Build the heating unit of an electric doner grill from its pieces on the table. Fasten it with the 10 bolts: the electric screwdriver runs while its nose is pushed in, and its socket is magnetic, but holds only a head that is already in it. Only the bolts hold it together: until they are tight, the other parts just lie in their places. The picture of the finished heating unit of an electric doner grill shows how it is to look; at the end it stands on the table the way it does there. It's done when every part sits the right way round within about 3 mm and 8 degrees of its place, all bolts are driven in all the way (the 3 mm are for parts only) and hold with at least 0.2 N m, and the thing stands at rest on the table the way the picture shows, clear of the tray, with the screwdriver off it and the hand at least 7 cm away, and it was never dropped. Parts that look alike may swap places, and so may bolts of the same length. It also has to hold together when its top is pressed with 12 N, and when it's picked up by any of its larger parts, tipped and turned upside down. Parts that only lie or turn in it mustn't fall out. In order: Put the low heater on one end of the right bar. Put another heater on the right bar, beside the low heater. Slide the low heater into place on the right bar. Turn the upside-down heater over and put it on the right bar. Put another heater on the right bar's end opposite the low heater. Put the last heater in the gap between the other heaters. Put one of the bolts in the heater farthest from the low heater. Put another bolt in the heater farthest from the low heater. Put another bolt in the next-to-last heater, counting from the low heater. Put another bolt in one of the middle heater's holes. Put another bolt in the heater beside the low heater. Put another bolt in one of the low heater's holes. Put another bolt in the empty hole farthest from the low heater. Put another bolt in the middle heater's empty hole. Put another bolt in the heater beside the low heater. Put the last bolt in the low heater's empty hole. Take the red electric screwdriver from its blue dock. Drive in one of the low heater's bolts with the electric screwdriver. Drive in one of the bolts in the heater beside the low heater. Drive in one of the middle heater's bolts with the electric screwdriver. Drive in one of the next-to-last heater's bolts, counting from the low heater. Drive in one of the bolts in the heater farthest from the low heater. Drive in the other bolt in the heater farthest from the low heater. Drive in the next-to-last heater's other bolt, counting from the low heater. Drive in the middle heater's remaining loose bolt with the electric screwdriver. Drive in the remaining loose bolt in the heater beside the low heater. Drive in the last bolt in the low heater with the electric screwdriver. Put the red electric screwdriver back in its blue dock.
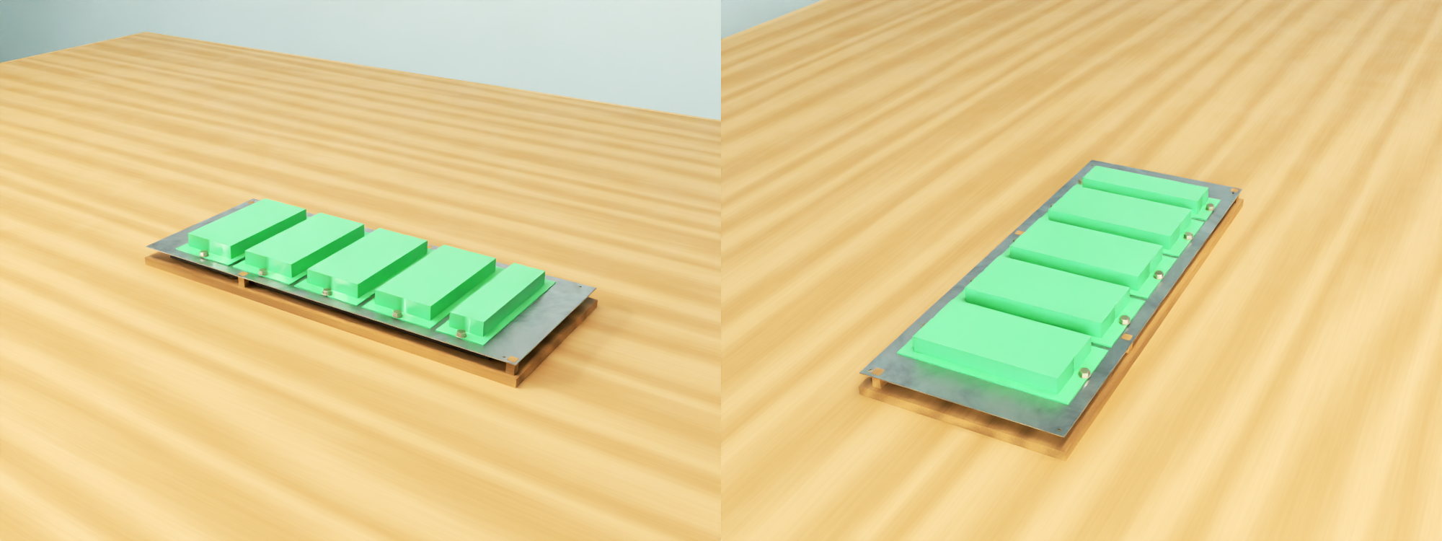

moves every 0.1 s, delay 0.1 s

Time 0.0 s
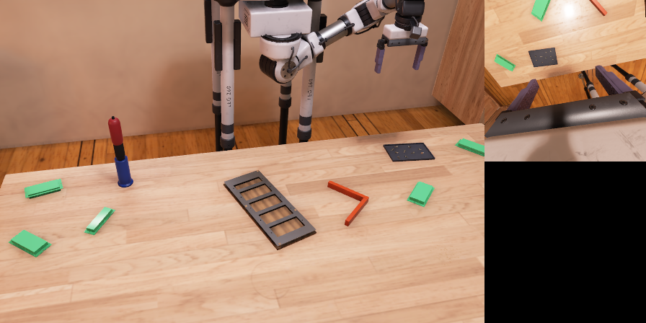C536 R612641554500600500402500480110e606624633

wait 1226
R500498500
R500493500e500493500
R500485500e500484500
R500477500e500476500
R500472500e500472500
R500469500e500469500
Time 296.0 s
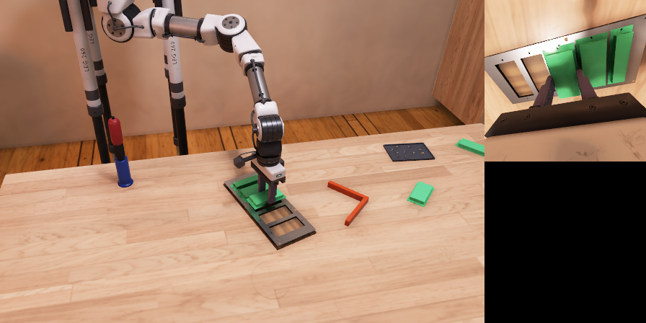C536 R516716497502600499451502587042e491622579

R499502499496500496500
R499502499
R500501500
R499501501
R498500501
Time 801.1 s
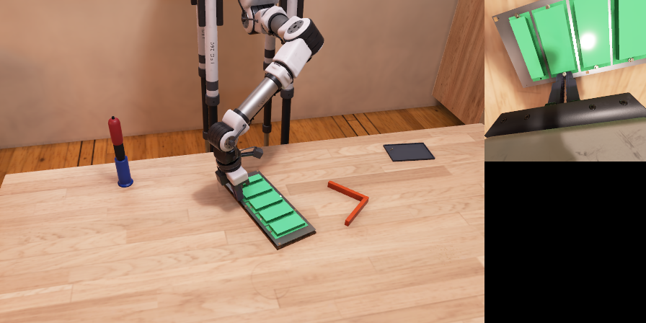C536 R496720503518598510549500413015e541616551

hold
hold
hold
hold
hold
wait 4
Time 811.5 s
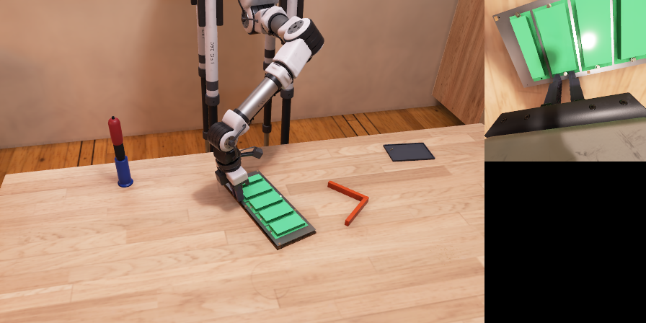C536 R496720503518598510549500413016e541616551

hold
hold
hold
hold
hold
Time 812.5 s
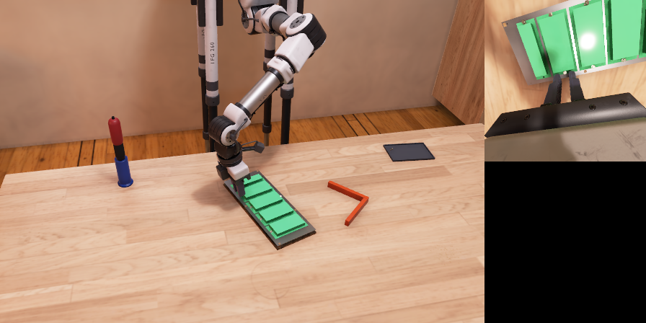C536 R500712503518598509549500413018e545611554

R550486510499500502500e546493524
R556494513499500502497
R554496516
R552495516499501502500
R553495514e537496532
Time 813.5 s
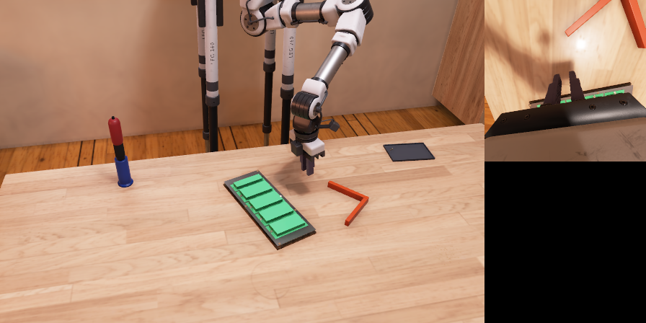C536 R554706519511599505548499412017e584605586

R552499522499500502500
R551501525
R550502527499500502500
R548503529
R547505531499500502500
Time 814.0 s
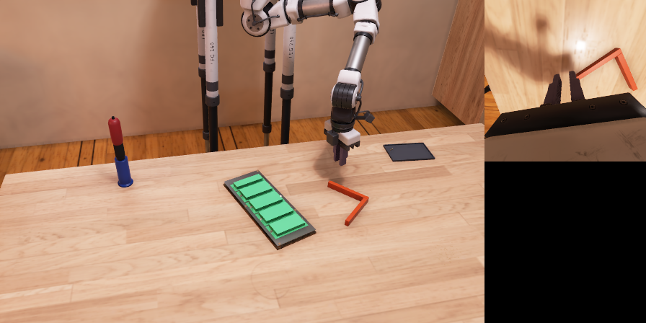C536 R579706532508600503548499412017e594604606

R544507533
R543508535499500502500
R542508534
R544507533499500502500
R544506533
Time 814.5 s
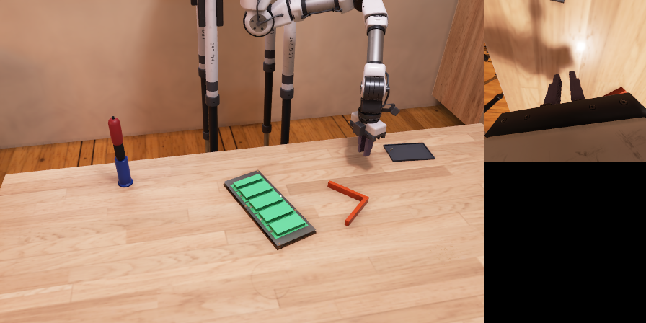C536 R602710548505600502547499412017e600606626

R545506534499500502500
R544507534
R545508534499500502500
R539511532
R532515528
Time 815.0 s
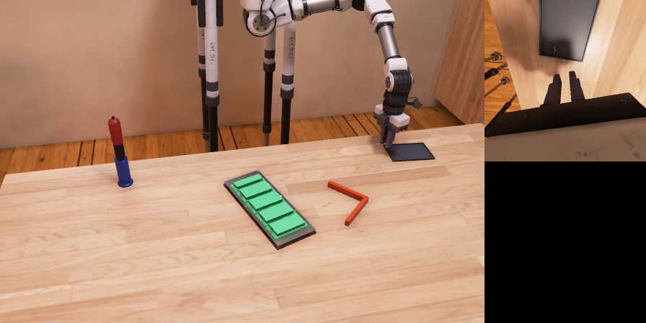C536 R624714566501600500547500412017e601611641

R520518519500500500500
R510520508
R504515502
R501507500500500500500
hold
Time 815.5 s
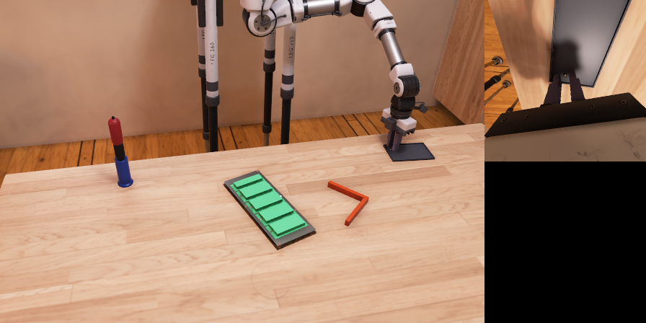C536 R629721571501600500547500412017e602616643

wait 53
R500500500500500500494
R499502500500499500500
R499506500500497501500
R499507500499497501504
R500504500499498500490
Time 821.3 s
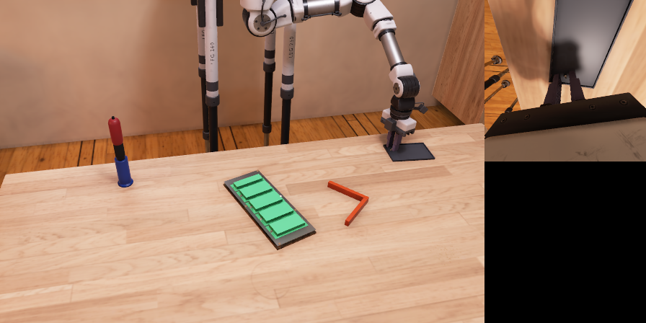C536 R629722571500600500549500413011e602618643

R500501500500500500489
hold
hold
hold
R500497500500497500500
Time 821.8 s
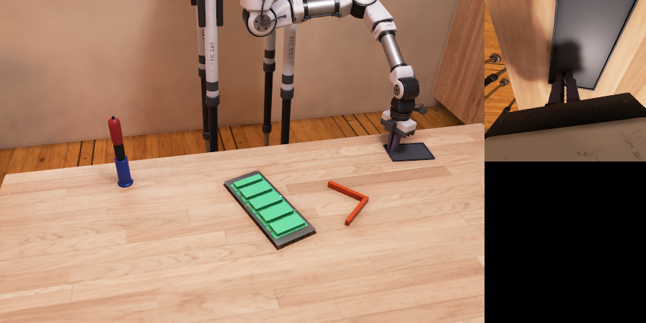C536 R629723571500600500550500413006e602618643

R501492500500492500500
R504491500500485500500
R507495500500478500500
R508499500500474500500
R507500499500474500500
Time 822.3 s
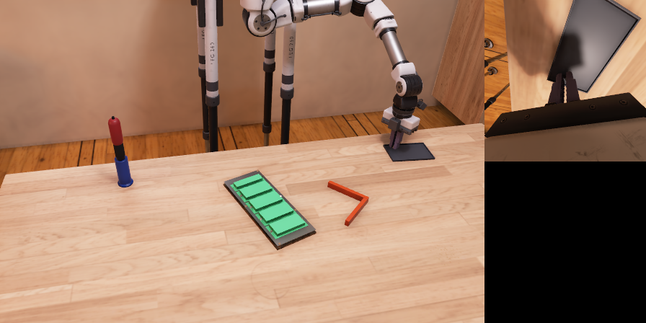C536 R631720571500600500573500431006e602616643

R505503499500479500500
R503508500500488500500
R501509501500495500500
R501504500500498499514
R500500500500499499507
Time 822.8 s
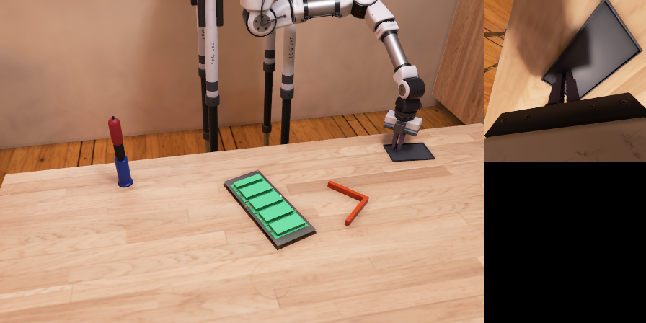C536 R633723571500600500585500448006e602617641

R500500500500500500500
hold
hold
hold
R500499500500500500504
R500495500499500501500
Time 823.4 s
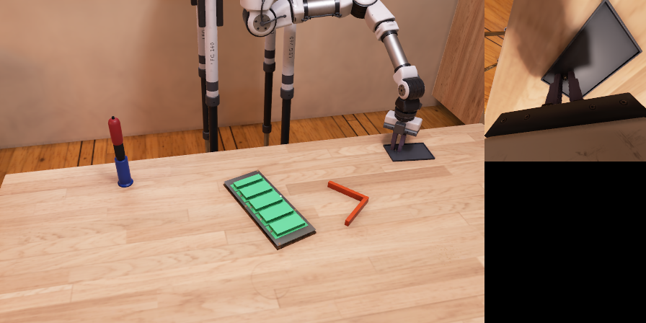C536 R633723571500600500585500448013e602617641

R500489500497500502500
R499489500491500505500
R499495500484500510500
R499500500479500513500
R499500498476500515500
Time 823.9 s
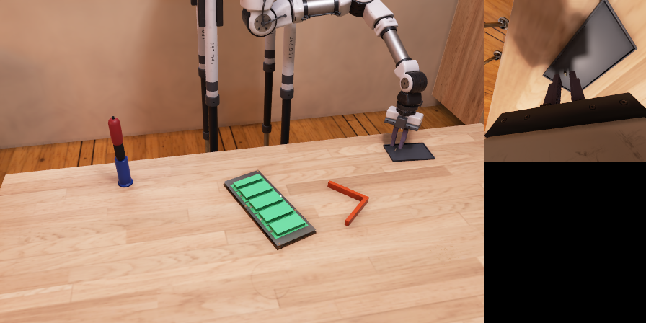C536 R633719571491598484585500448017e601623653

R499498497475500515500
R500498498474500515500
R500497499474500515500
R500497500474500516500
R500496500476500515500
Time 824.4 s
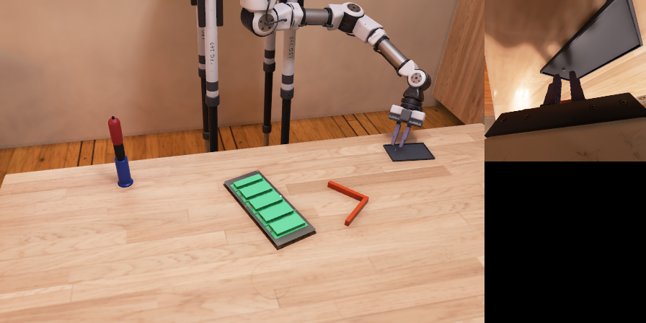C536 R632718570467577445585499448017e596647668

R500497500477500514500
R500499500482500511500
R500503501487500508500
R500503501493500504500
hold
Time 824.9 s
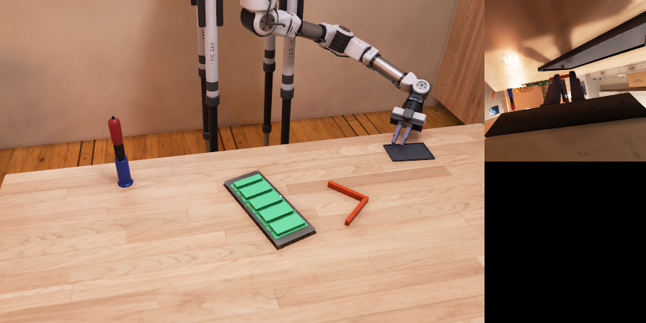C536 R633718570455548425585499448017e591663667

hold
hold
hold
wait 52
R500501500500500501494
R500503500
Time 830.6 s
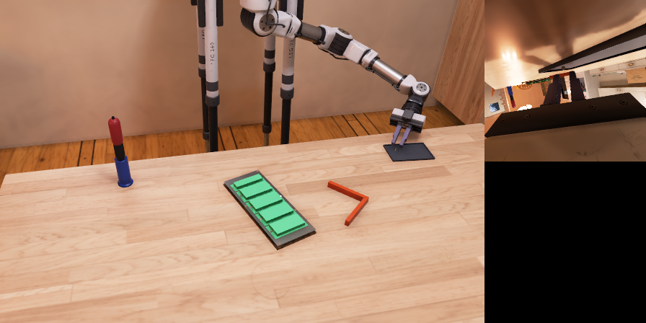C536 R633718570454547424585500448017e591663667

R499506499
R499508499500500500504
R500507500
R500504500
hold
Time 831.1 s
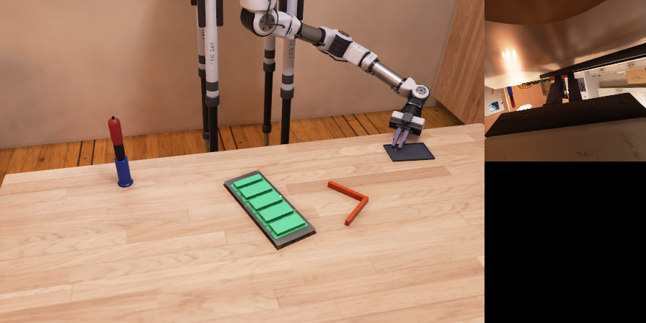C536 R632721570454547424586500448011e591665666

hold
R500500500500500500489
hold
hold
hold
hold
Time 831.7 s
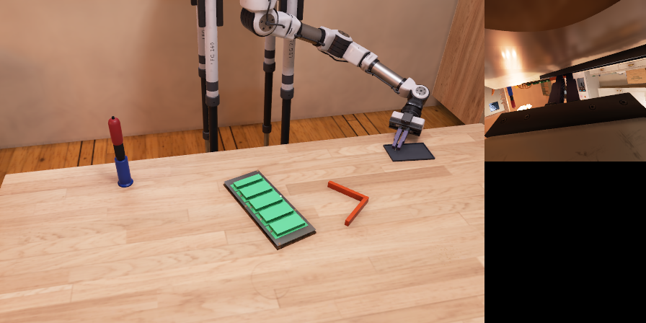C536 R632721570454547424586500448006e591665666

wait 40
R500493499
R499484498
R492476496502501498500
R480473493505502497500
R466480490508504495500
R456492486509505494500
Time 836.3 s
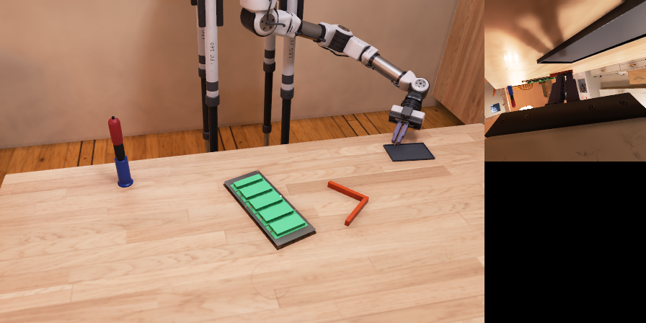C536 R627712568454552427585500447006e591657672

R451500482510505493500e505474506
R449502480511505493500
R449501479511506493500
R450502479510506493500
R451501479510505492500
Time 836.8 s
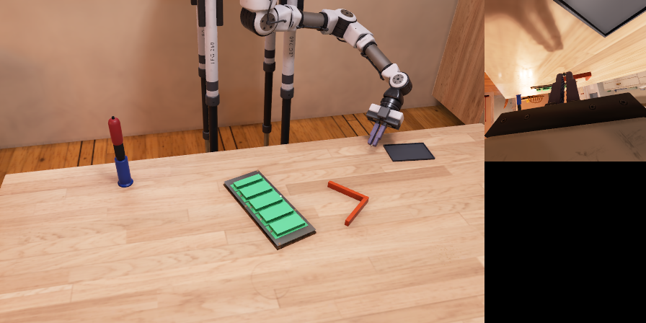C536 R602711558456569443579500439006e596643670

R451500480510505492500
R449499480510505492500
R449498481509506492500
R448498481509506491500
R449498482509505491500
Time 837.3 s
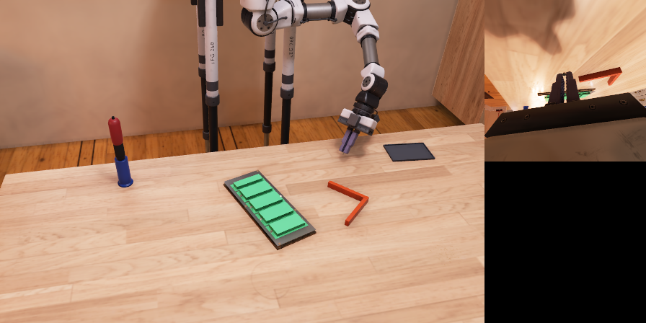C536 R577711548462583460573500432006e602623651

R450498481510505491500
R452497480510505491500
R453498480509505491500
R453499482508505491500e485479435
R451499482508505491500e484493439
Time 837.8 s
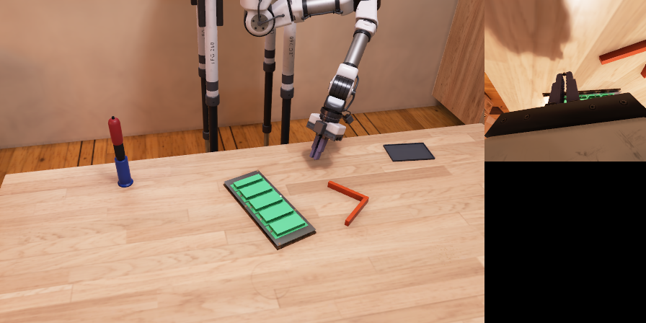C536 R552710538474594477567500426006e599607618

R451498480509505490500
R451499479509505490500
R453499479508505490500
R455499480507505490500
R456499480507505489500
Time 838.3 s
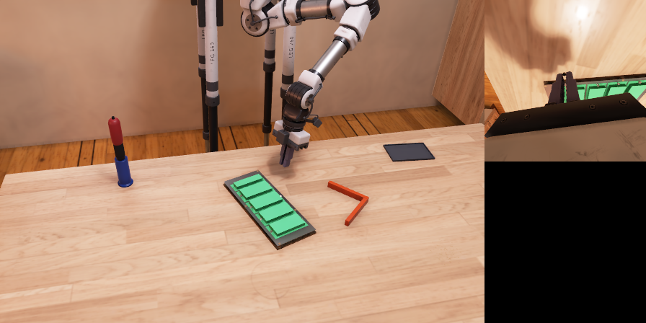C536 R527710528489599493560501420006e584605586

R455499480508505489500
R454499480508505489500
R454497480507505490500
R454495481506505490500
R459501483505504491500
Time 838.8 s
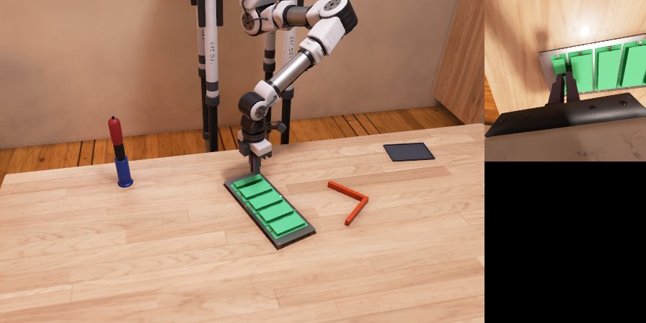C536 R504709518508599507553501415006e559608561

R465509485505504492500
R478516490503502495500
R489517496
R498512501
R500505501
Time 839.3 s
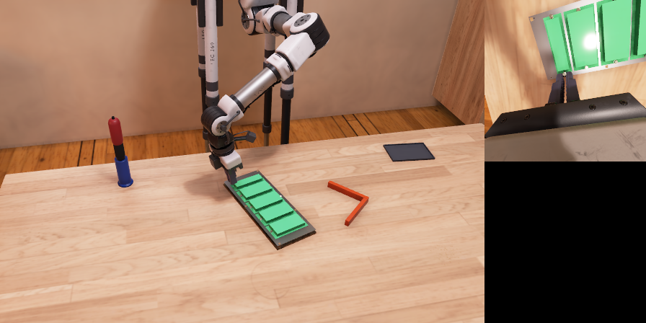C536 R492714513518598512550501413006e545614553

R500501500500500500500
hold
hold
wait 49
R499503500
R498507500
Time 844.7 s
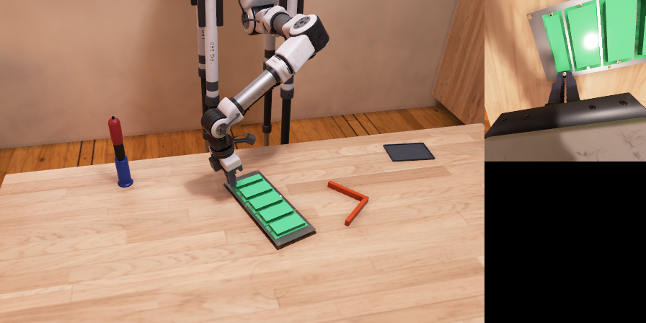C536 R492715513518598512550501413006e545615553

R498508500
R498507500
R499505500
R499503500
R499502500
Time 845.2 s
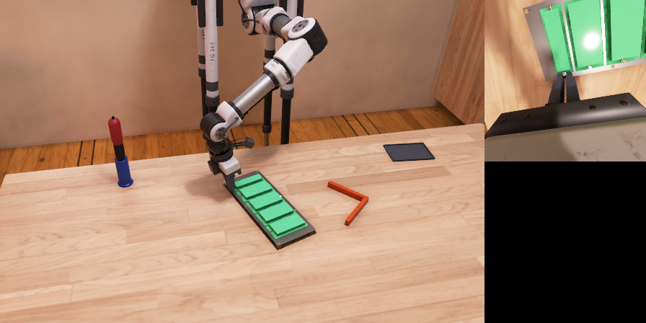C536 R491718513518598512550501413006e544617552

R499501499
hold
R501501499
R502501501
R502501502
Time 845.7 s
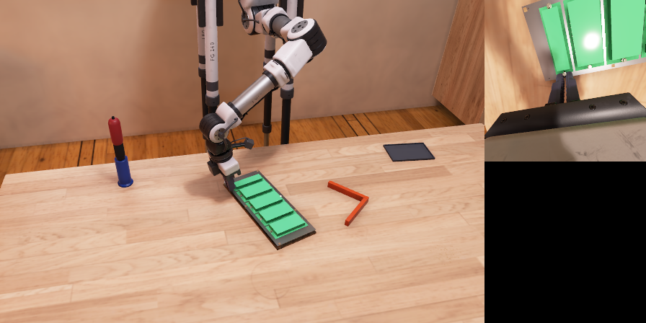C536 R490718513518598512550501413006e544617552

R500501502
R498501501
hold
R499501499
R499501500
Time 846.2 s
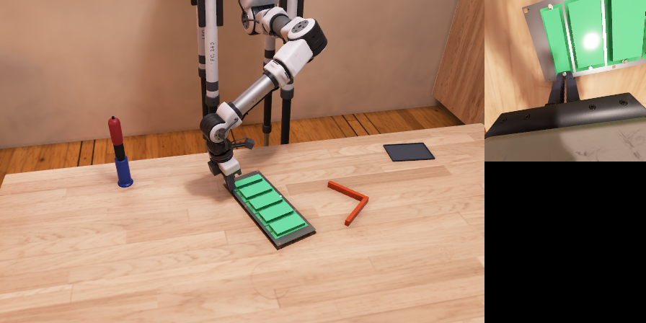C536 R491719513518598511550501413006e544617552

R500502501
R500502501
R500502502
R499502502
R498502501
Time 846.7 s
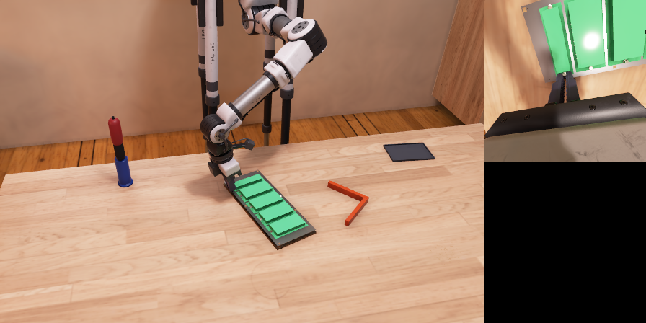C536 R491719513518598511550501413006e544617552

R499502500
hold
R500502500
R501502500
hold
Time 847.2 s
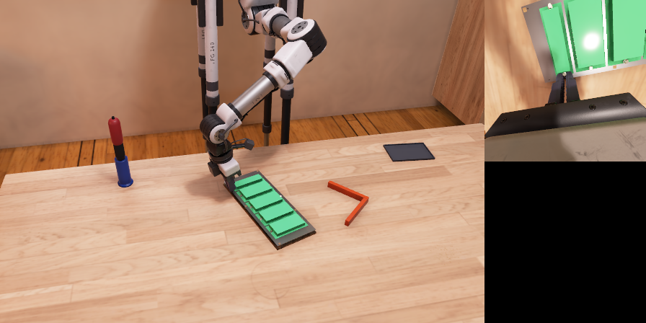C536 R491719513518598512550501413006e544617552

R500502501
R499503501
R499503500
hold
hold
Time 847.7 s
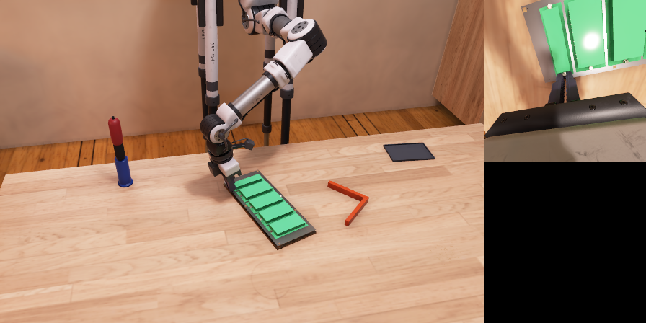C536 R491719513518598512550501413006e543617552

hold
hold
hold
hold
hold
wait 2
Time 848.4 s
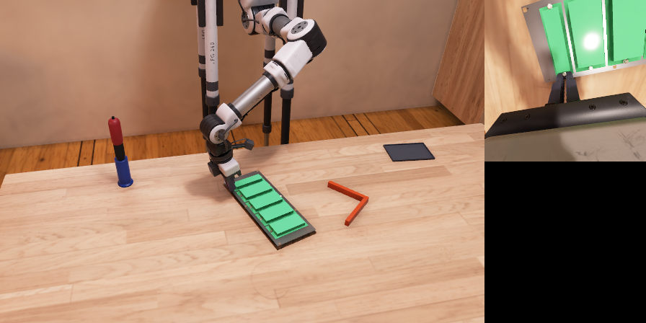C536 R491719513518598512550501413006e543617552

hold
R499502500500500500515
R499502500500500500510
hold
hold
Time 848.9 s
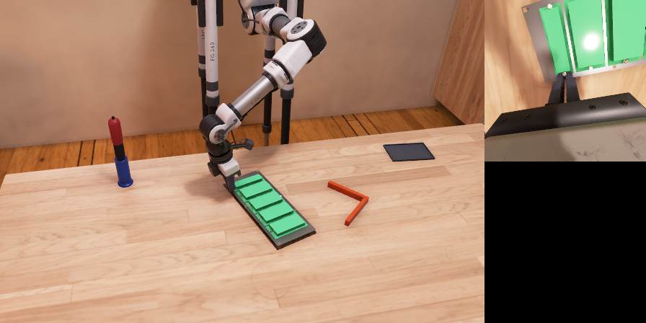C536 R491719513519598512550501413006e543617552

hold
hold
hold
hold
hold
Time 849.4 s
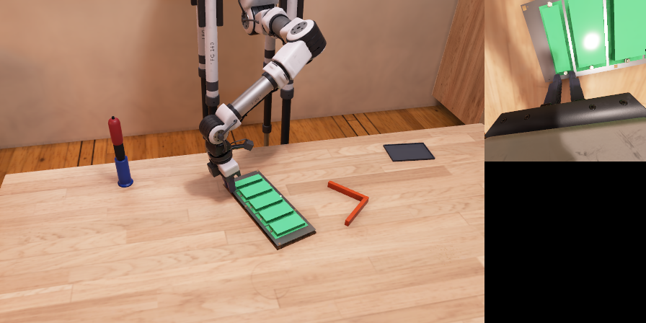C536 R490720513518598512550501413016e543618552

hold
hold
hold
hold
hold
hold
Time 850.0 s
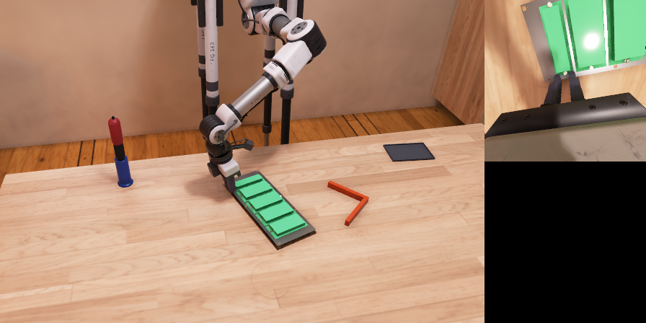C536 R490720513518598512550501413016e543618552

hold
hold
hold
hold
hold
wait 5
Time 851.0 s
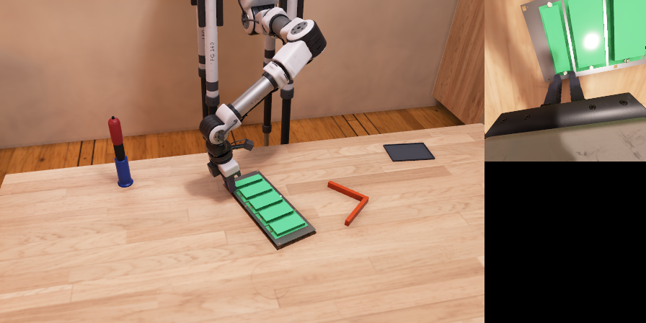C536 R490720513518598512550501413016e543618552

hold
hold
hold
hold
hold
hold
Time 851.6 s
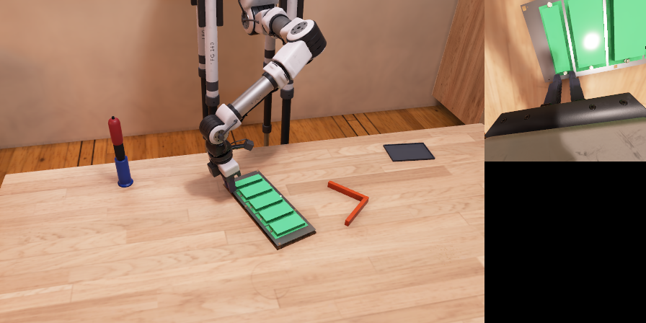C536 R490720513518598512550501413016e543618552

hold
hold
hold
hold
hold
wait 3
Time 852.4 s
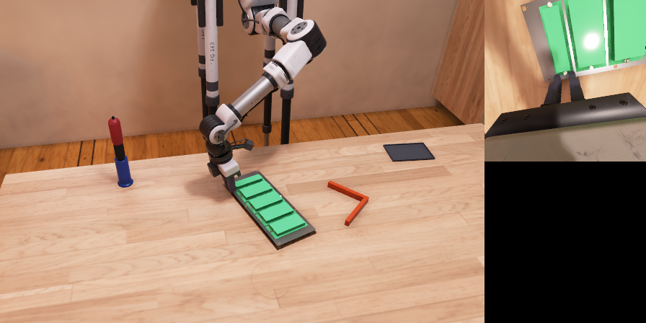C536 R490720513518598512550501413016e543618552

hold
hold
hold
hold
hold
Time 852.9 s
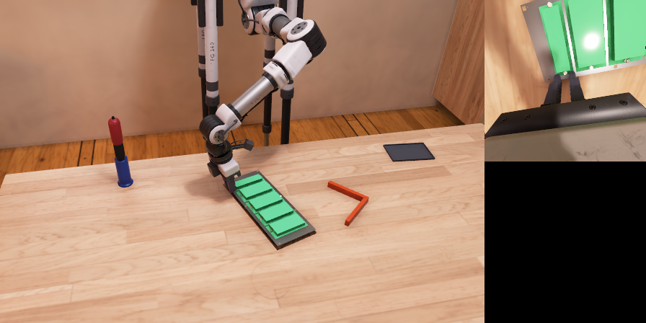C536 R490720513518598512550501413016e543618552

hold
hold
hold
hold
hold
hold
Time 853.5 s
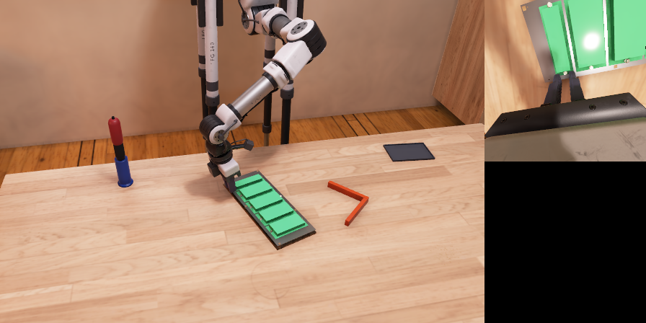C536 R490720513518598512550501413016e543618552

hold
hold
hold
hold
hold
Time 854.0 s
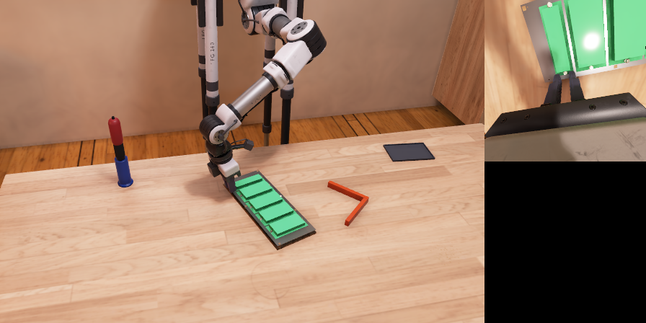C536 R490720513518598512550501413016e543618552

hold
hold
hold
hold
hold
hold
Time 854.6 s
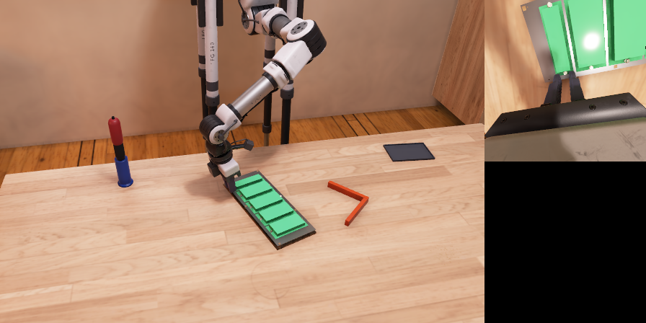C536 R490720513518598512550501413016e543618552

hold
hold
hold
hold
hold
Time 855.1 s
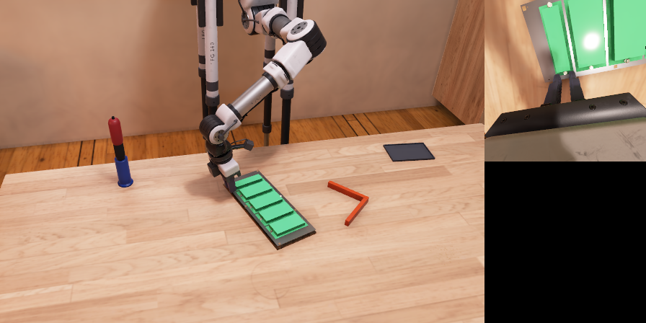C536 R490720513518598512550501413016e543618552

hold
hold
hold
hold
hold
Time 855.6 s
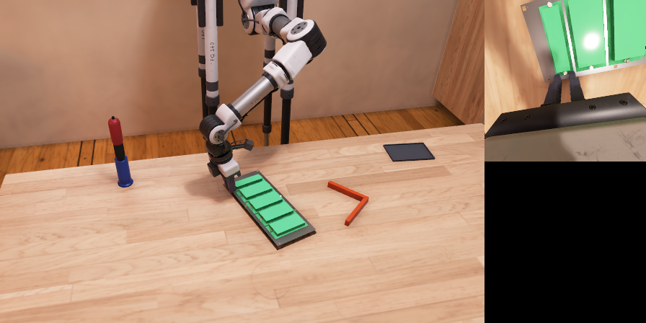C536 R490720513518598512550501413016e543618552

hold
hold
R500496500
R500489500
R500481500
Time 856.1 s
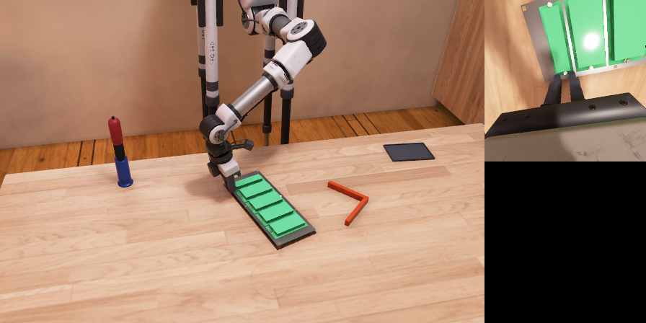C536 R490719513518598512550501413016e544616552

R501474500
R500475500
R500481500499501500500
R500490501499501499500
hold
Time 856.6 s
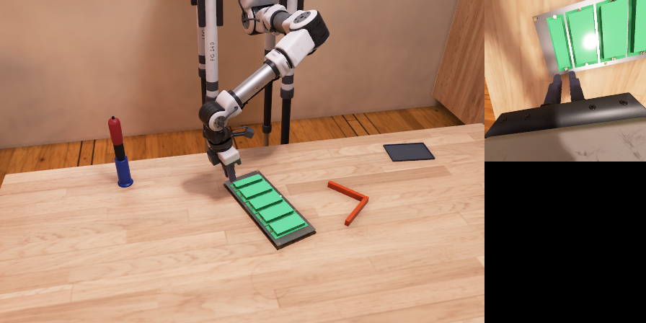C536 R491708513518598511549500413016e545610554

hold
hold
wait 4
B501501500
B509506500
B522513500
